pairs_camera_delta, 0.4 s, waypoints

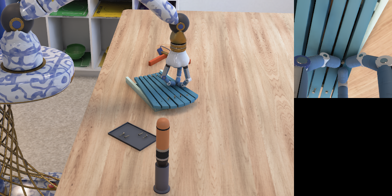R 115 -50 1895, 0 88 48, 96 -13 26, 12, tips 0 -14 132, 12 7 133, -12 7 133. Base. Camera 903, 0 -88 -48

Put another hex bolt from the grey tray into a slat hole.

position x=+0 y=+0 z=-1 rotation rx=+0.4 ry=+9.1 rz=+4.9 grip=+1 thumb thumb_x=+0 thumb_y=+0 thumb_z=+0 index index_x=+0 index_y=+0 index_z=+0 middle middle_x=+0 middle_y=+0 middle_z=+0 | base forward=+0 left=+0 turn_left=+0.0
